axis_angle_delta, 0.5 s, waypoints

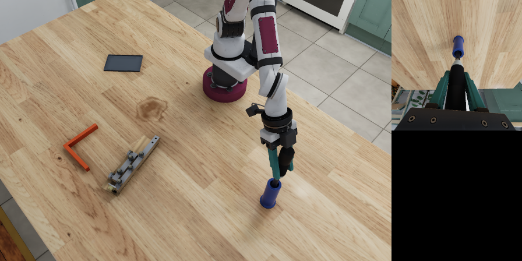R 259 430 202, 7 40 -92, -98 18 0, 34. Camera 710 585 940, -41 -43 -80, -72 69 0

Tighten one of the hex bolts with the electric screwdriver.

position: 1.9 -4.2 8.8; rotation: 0.00 0.00 1.00 0.5; gripper: 2.0
